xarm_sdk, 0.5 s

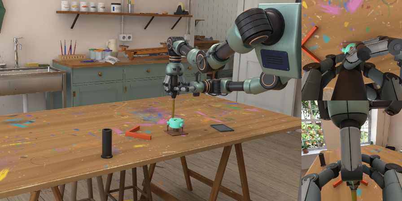R 656 86 220, 28 96 0, 96 -28 0, 29, tips 0 -22 145, 12 23 147, -12 23 146. L 659 89 199, 1 -1 -100, -28 -96 0, 21, tips 0 19 145, 12 -19 146, -12 -19 146. Base. Camera -790 1260 553, 80 -57 -21, -58 -82 3
right.set_servo_cartesian([656.1, 85.9, 219.9, -59.3, -89.8, -46.9])
right.set_gripper_position(193)
right.move_thumb(0.0, -22.5, 145.2)
right.move_index(11.5, 23.2, 146.5)
right.move_middle(-11.5, 23.2, 146.1)
left.set_servo_cartesian([658.7, 88.6, 199.3, 179.8, -0.5, -16.2])
left.set_gripper_position(144)
left.move_thumb(0.0, 19.3, 145.0)
left.move_index(11.5, -19.1, 146.3)
left.move_middle(-11.5, -19.2, 146.3)
base.move(0.0, 0.0, 0.0)

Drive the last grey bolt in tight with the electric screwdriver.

right.set_servo_cartesian([656.1, 84.9, 217.8, -72.9, -89.8, -33.3])
right.set_gripper_position(91)
right.move_thumb(0.0, -9.5, 140.4)
right.move_index(11.5, 14.8, 144.4)
right.move_middle(-11.5, 12.3, 142.5)
left.set_servo_cartesian([657.2, 89.6, 193.4, 179.7, -0.3, -16.1])
left.set_gripper_position(43)
left.move_thumb(0.0, 6.8, 140.1)
left.move_index(11.5, -9.2, 142.5)
left.move_middle(-11.5, -10.3, 143.3)
base.move(0.1, 0.0, 0.0)
